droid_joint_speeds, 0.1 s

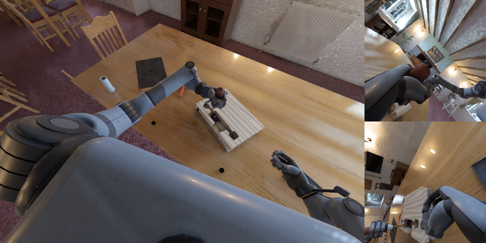R joints -49 53 11 124 132 -29 27, 359 -287 121, 36 93 1, 77 -29 -57, 0, tips 18 39 107, 24 50 109, 6 43 72, -13 41 64. L joints 32 24 -28 77 128 -89 5, 438 -23 214, -91 -42 2, -42 91 -3, 0, tips 38 -59 105, 24 -37 71, 6 -36 70, -12 -32 65. Torso joints 672. Base. Head 21 62. Camera 110 23 648, 44 17 -88, 36 -93 0

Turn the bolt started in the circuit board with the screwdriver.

[0.00, 0.00, 0.00, 0.00, 0.00, 0.00, 0.00, 1.00, 0.000, 0.000, 0.000, 0.000, 0.000, 0.000, 0.000, 0.000, 0.000, 0.000, 0.000, 0.000, 0.00, 0.00, 0.00, 0.00, 0.00, 0.00, 0.00, 1.00, 0.000, 0.000, 0.000, 0.000, 0.000, 0.000, 0.000, 0.000, 0.000, 0.000, 0.000, 0.000, 0.000, 0.000, 0.000, 0.00, 0.00, 0.00]
